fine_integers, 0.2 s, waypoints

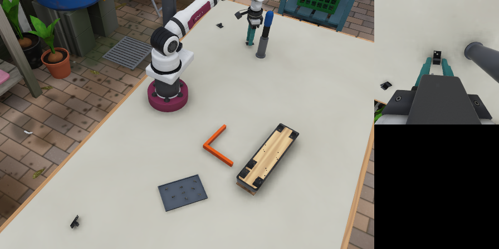R 157 517 780, 0 0 -100, 60 -80 0, 28. Camera 539 -804 1764, -31 55 -78, 87 49 1
15738,51741,77992,29780,9999,-65,2790

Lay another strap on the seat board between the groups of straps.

15783,51842,77884,29791,10016,-52,2790
